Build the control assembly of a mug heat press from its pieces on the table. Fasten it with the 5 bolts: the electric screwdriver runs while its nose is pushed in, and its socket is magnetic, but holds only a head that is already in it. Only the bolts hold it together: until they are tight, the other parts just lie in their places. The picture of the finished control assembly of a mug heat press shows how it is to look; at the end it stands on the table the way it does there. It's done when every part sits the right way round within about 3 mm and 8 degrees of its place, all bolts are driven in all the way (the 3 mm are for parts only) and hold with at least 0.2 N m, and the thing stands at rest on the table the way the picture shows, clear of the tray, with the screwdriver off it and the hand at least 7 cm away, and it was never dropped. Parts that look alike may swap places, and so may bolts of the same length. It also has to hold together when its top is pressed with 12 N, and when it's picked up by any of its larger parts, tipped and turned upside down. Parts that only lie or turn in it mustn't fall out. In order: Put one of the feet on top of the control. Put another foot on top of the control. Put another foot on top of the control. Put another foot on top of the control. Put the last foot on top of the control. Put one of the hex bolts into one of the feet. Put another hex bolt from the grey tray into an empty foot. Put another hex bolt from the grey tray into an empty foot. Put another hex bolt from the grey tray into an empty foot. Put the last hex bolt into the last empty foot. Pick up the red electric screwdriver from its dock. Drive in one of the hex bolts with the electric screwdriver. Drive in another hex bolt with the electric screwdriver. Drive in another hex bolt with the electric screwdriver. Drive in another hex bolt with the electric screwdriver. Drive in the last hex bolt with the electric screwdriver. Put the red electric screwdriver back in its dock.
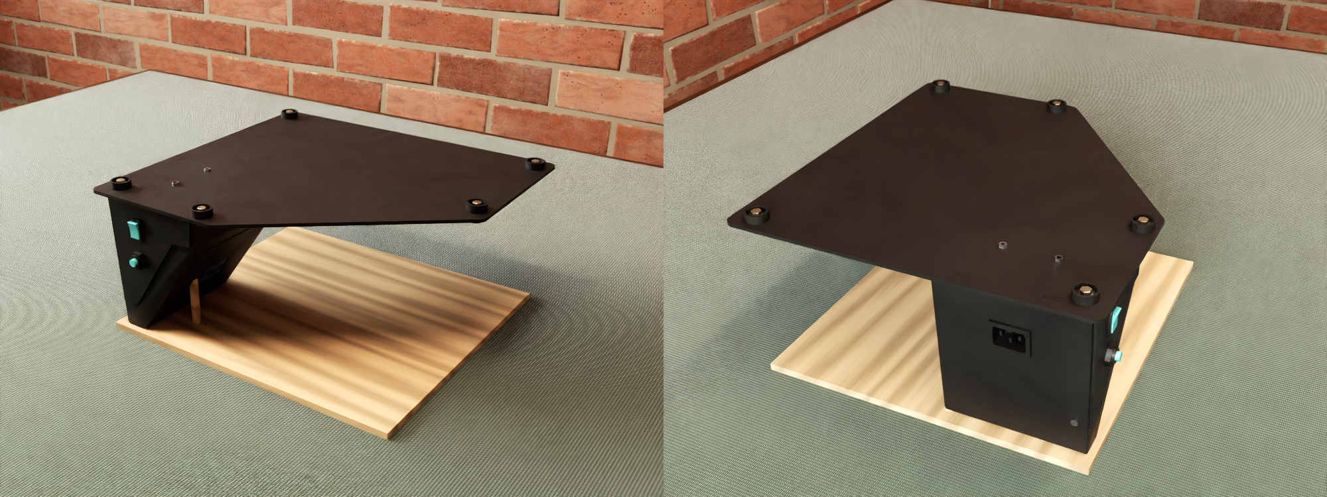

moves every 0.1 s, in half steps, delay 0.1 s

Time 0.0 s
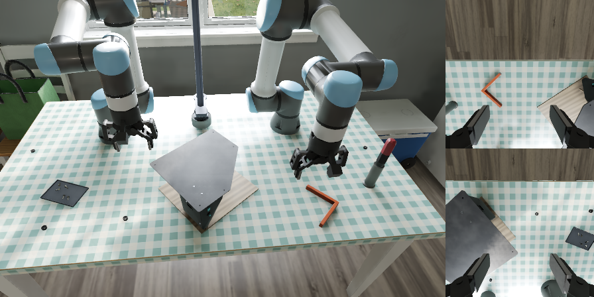C543 R433644405499600500400499491085 L563650384500600501400500491086

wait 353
R498504499 L505500504
R494514498502500501500 L516500518
R491528496504500500500 L531500535502498501500
R485542494511500500500 L544502554505496504500
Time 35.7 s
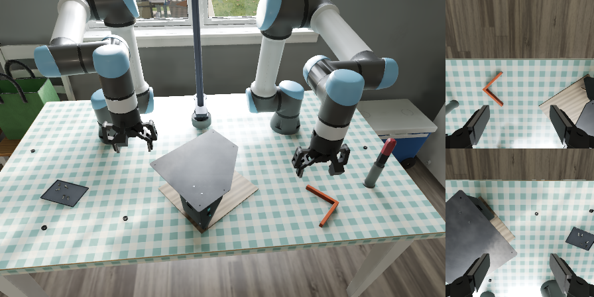C543 R432646405499600501400499491085 L565650387500600501400500491086

R481554489516500503488 L556502568507494505500
R476566490521500502500 L565502576508490506500
R474570489523500501476 L568502580511490505492
R472574488523500501500 L569506582513490506500
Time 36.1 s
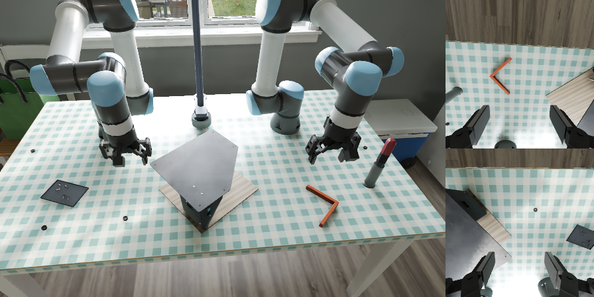C543 R428658403498599514400499491066 L578651402496600506401497485085

R472576490525500502488 L569510582513488506494
R472574488524500504500 L566512579513490506500
R471576487524500504489 L566514579513490506493
R470576485523500501500 L568518580514490504500
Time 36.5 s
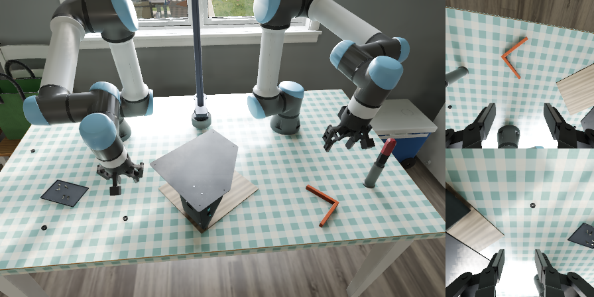C543 R422675400496594533400499491038 L593653420490599513403493477065

R472574488523500501500 L566522579514490504493
R472574488523500503500 L566524579514490504500
R474570489521500502500 L567524577514490504492
R480560491517500501500 L568526575514490504500
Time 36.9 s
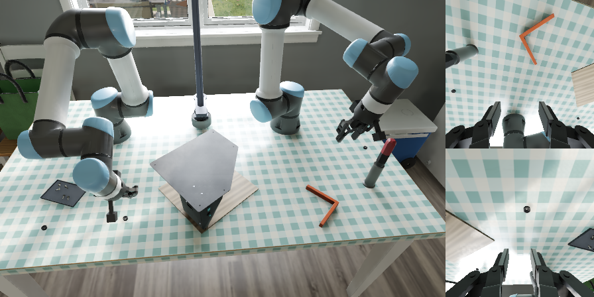C543 R415692397495587549400499491034 L607658437485597521405492469050

R485550494514500502500 L570528576514490504493
R491540496508500501503 L570530576514490504500
R496530500504500502503 L570534574514490502493
R500522500502500501497 L571536572514490502500
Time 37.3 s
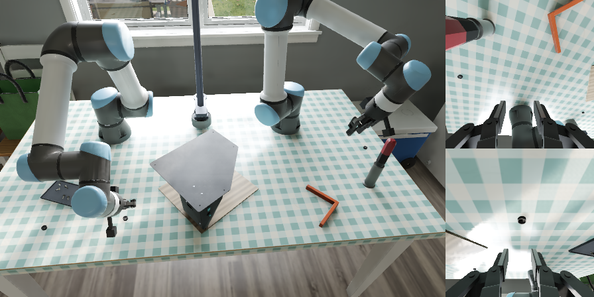C543 R412702396494582557400500491037 L622664454479594528409491460037

R500518500 L570538570514492502495
R500510500 L571540568514492502500
R500506500 L570544565514490502500
L571548563514490502500
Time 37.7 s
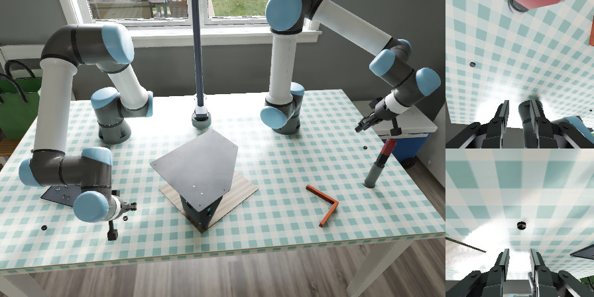C543 R412705396494581558400499491032 L637673469474590535412493453033

L569552563516492503500
L569554563517492501500
L568556560515492500500
L568556555513494501500
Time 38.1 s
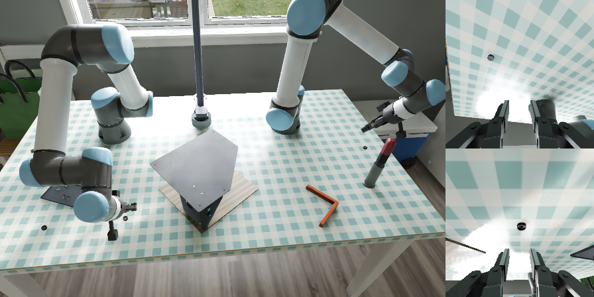C543 R412706396494581558400499491032 L652684483469585543416496446033

L560552548511496500500
L547550538507496499500
L531544524505498498500
L515536511
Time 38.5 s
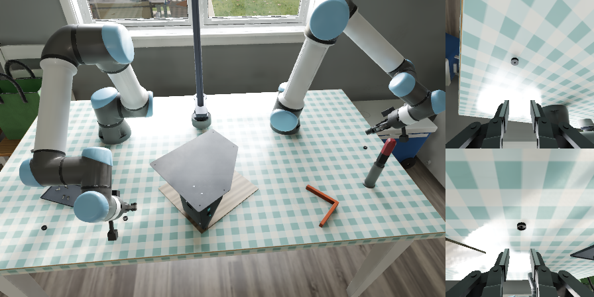C543 R412706396494581558400499491032 L663695492466582546418499442033

L506526502
L501516498
L501510498
hold
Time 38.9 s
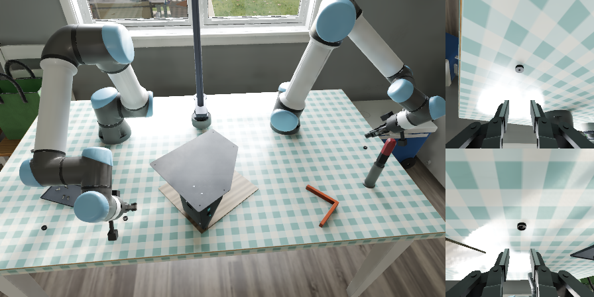C543 R412706396494581558400499491032 L664700493466581547418500442033

L500502500
hold
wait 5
L500506500
L501520498
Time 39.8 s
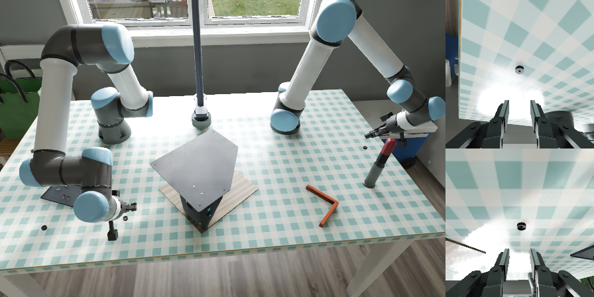C543 R412706396494581558400499491032 L665701493467582547418500443033

L501532498
L502540496
L502542496
L501538498
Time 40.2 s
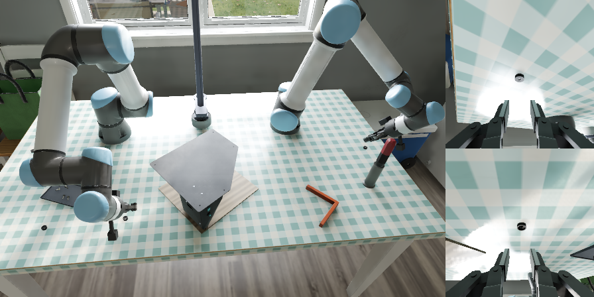C543 R412706396494581558400499491032 L665707492467581547418500443033

L501528498
L501524498
L500520500
L502514501
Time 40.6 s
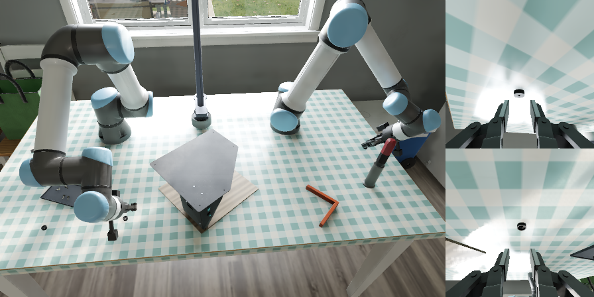C543 R412706396494581558400499491032 L665714492466581548418500443033

L502508501
hold
hold
L500500500500500500477
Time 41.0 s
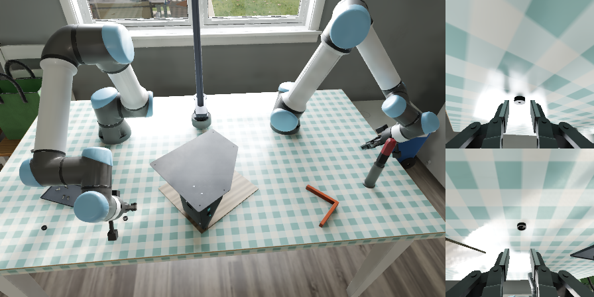C543 R412706396494581558400499491032 L665716492467581547418500443033

hold
hold
hold
hold
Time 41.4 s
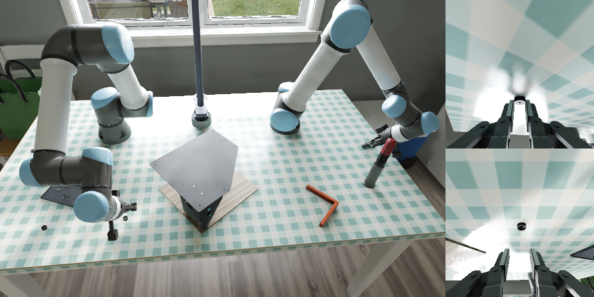C543 R412706396494581558400499491032 L665716492467581548418500443017

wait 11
R500502500
R498512499
R496526498
R496532498
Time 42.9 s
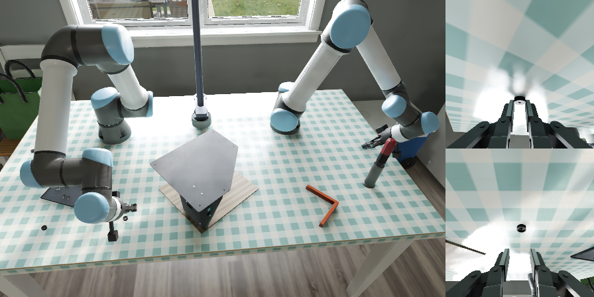C543 R412707396494581558400499491032 L665716492466581547418500443017

R496530498
R498526499
R500522500
R500518500
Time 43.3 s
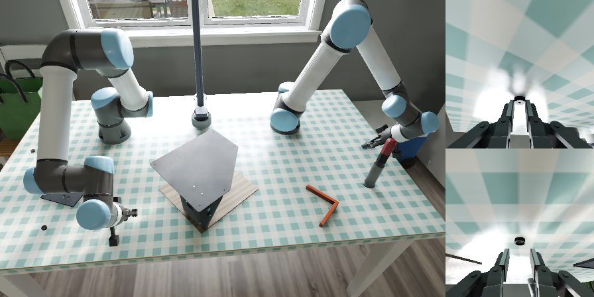C543 R411714396494581558400499491032 L665716492467581547418500443017

R500512500
hold
hold
R500500500498500499478
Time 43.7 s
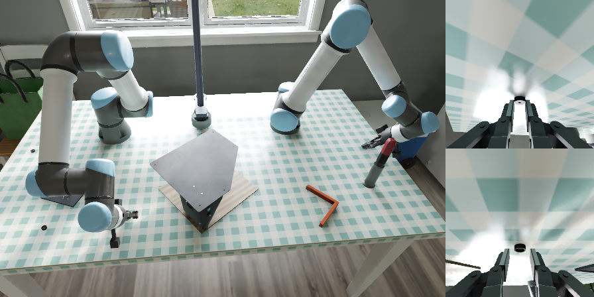C543 R411716396494581558400499491032 L665716492467581547418500443017

hold
hold
hold
hold
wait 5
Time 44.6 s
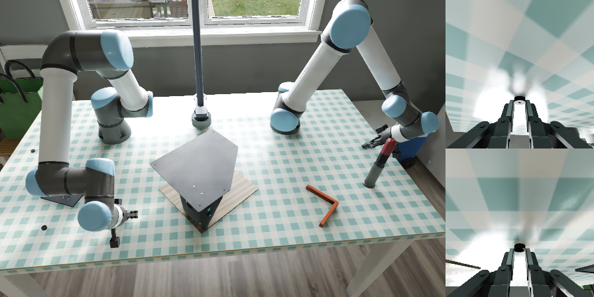C543 R411716396494582557400500491016 L665716492467581547418500443017

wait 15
R500490500
R500474500
R501458503
R505450509
R517442521
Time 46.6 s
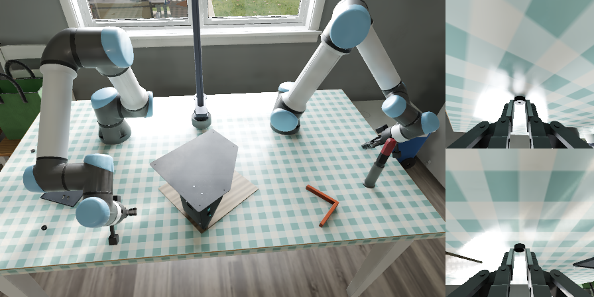C543 R412711396494582557400500491016 L665716492467581547418500443017

R529438539
R540432554
R546432564502500501500
R550434565
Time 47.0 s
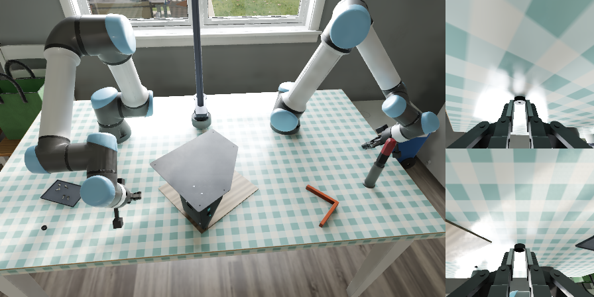C543 R417697404494582557400499491016 L665716492466581547418500443017

R549434567
R549434567
R552436566
R548446560
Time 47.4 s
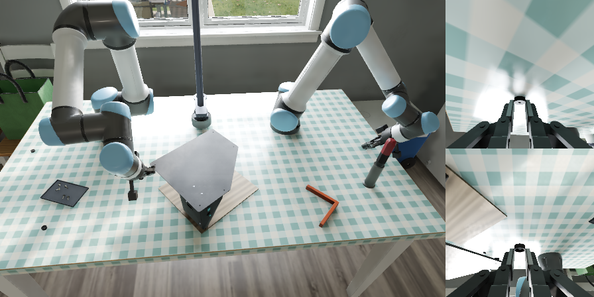C543 R428682419494582557400499491016 L665716492466581547418500443017

R540462552
R528488536
R513512516
R503522503
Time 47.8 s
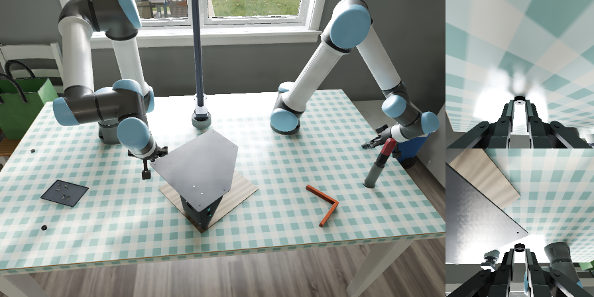C543 R437674430493582557400499490016 L665716492466581547418500443017

R500518500
R500510500
hold
hold
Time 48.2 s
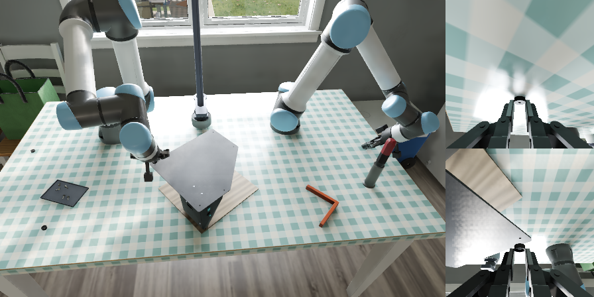C543 R437678431494582557400499491016 L665716492467581547418500443017

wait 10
R500502500
R500502500499500502500
R500504500498500504500
hold
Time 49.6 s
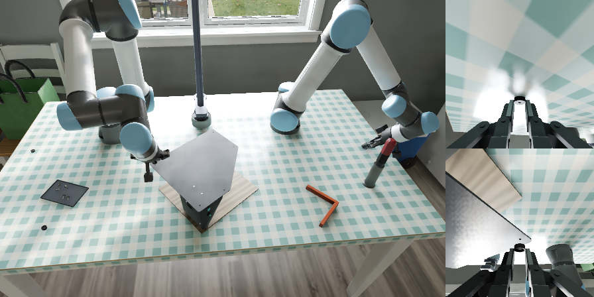C543 R437678431494582557400499491016 L665716492466581547418500443017

R500504500
hold
R500504500
hold
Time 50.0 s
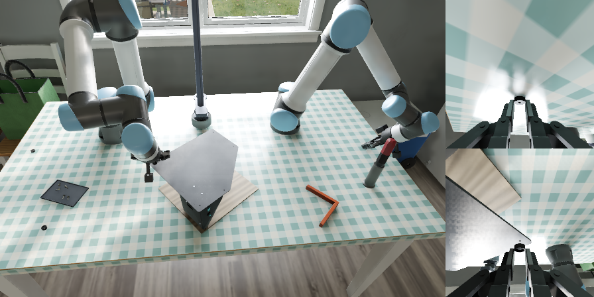C543 R437679430493582557400497491016 L665716492467581547418500443017

R500502500
R500502500
hold
R500502500
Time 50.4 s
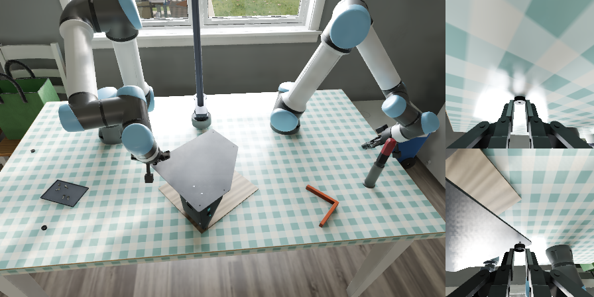C543 R437680430493582557400497491016 L665716492467581547418500443017

R500504500
R500504500
R500504500
hold
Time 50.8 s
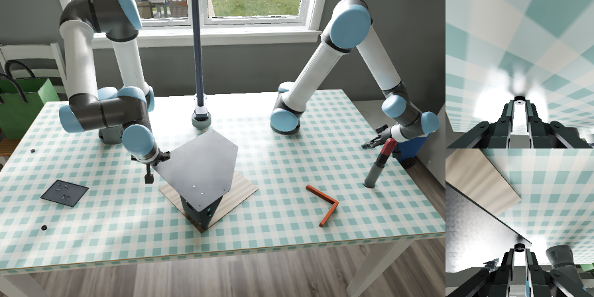C543 R437680430493582557400497491016 L665716492467581547418500443017

R500502500
R500502500
R500504500
R500504500
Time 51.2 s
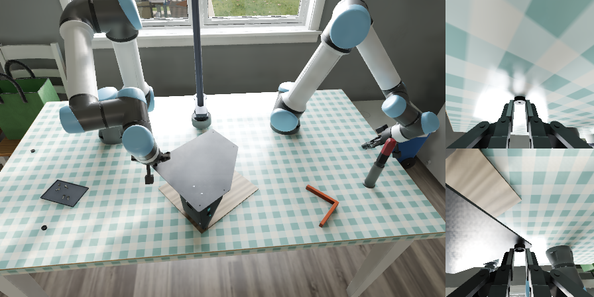C543 R437681430493582557400497491016 L665716492467581547418500443017

R500502500500500500514
R500502500500500500511
hold
R500498500
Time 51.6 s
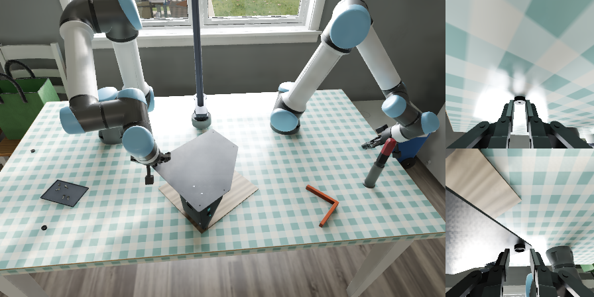C543 R437682430493582557400497491026 L665716492467581547418500443017

R500496500
hold
hold
hold
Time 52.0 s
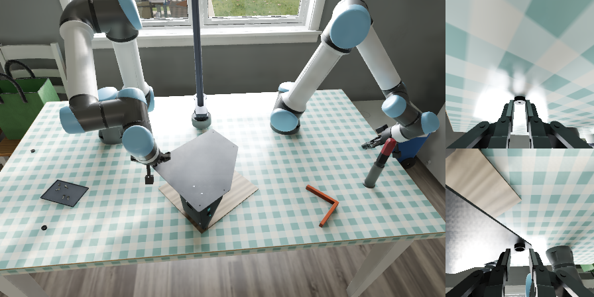C543 R437681430493582557400497491028 L665716492467581547418500443017

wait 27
R500490500 L500490500
R500474500 L500474500
R504466502499496493500 L496456498
R510470502497490481500 L491448496499502502500
R516476503497486472500 L474440491501504507500
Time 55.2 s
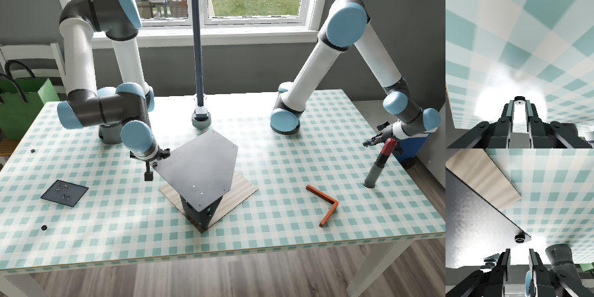C543 R438677431494582556401499490028 L665711492467582547418500443017

R519480502494484469500 L453434484501506513500
R523482503494482469500 L433432478500510520500
R526482505494482469500 L422432475500512526500
R530484506492484468500 L414432472500512530500
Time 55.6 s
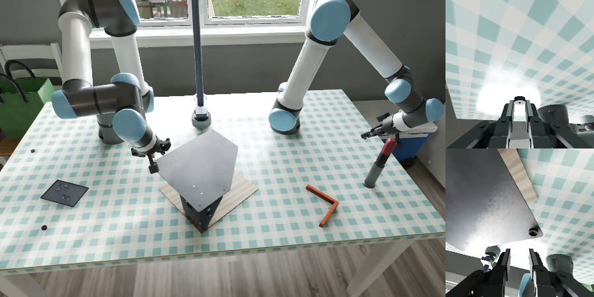C543 R442672431505585553405520477028 L655697489463579549415493447017

R531484505489484469500 L415432470500510530500
R531486505489484469500 L413434469500510530500
R528486506489484471500 L412438471497510532500
R526488505489484471504 L412442473496510533500
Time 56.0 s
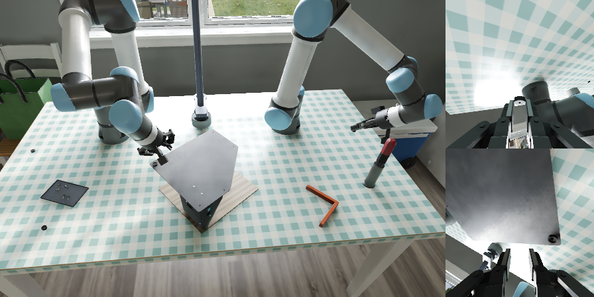C543 R449669432519585549416539463028 L636682482452571552414475455017

R524488504487484470500 L409444469496510533500
R524488504485484469496 L405446468496510533500
R527488503484484471500 L405450468495508533500
R526488505483484473500 L403454467494506534500
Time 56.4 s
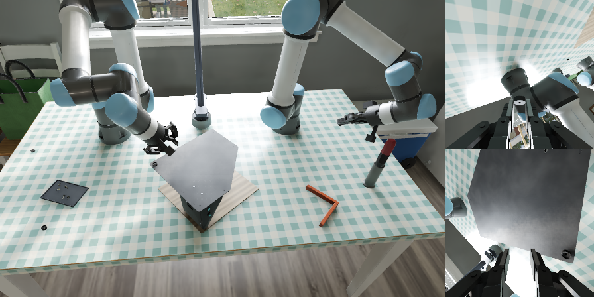C543 R455666433531584543432552448032 L617669476442560555418455464017

R526488505483484473500 L401458466494506534500
R526486505481484472500 L399460467492506534500
R526486505481484474500 L401464468493504532500
R526486505479486473500 L401466466493504532500
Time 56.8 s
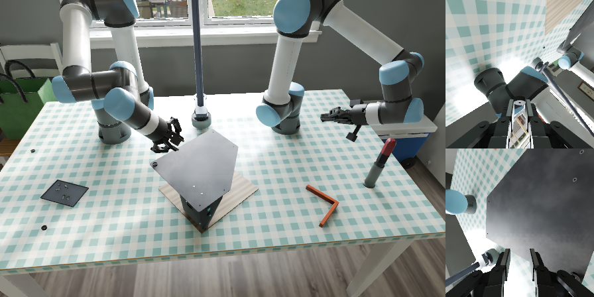C543 R461663434543582538451556434029 L595660469433548556429435472017

R526486505479486473500 L400468465492502534500
R524486504478486475500 L400470465490502533500
R524486504477486477500 L398472464490500533500
R526488505477486477504 L395474465490500533500
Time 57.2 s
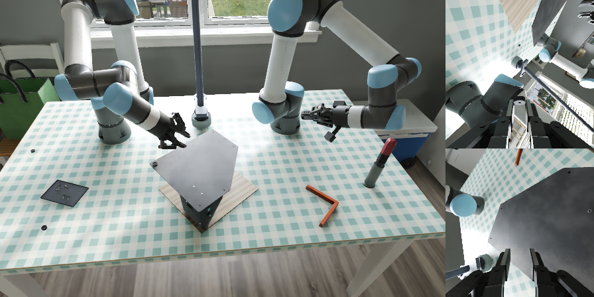C543 R466660435555578530470552420029 L573653462426536556445419479017

R527488503475486476500 L395480465488500532500
R526486505475488476500 L393486465488498532500
R528484506475488478497 L395492465490496533500
R531486505473488477500 L396498464488496532500
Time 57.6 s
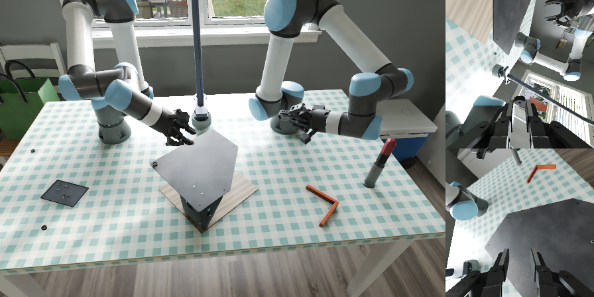C543 R472657436565573523487540409033 L550648454420522555465407487017

R531486505472490479500 L396504464488496532500
R531486505472490479500 L397510466489494530500
R529488504472490479500 L399514467490494528500
R527494503471490481500 L411514470490494522500
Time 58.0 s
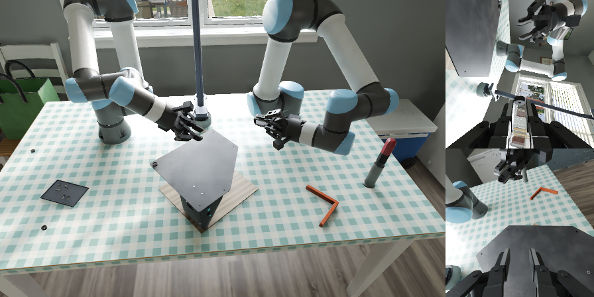C543 R479654437574566515501521402030 L527648447416508553487401494017

R527494503472492484500 L428512475494494515500
R527496503480494487500 L448510480496494509500
R529498504 L463508484
R523498503 L476504490
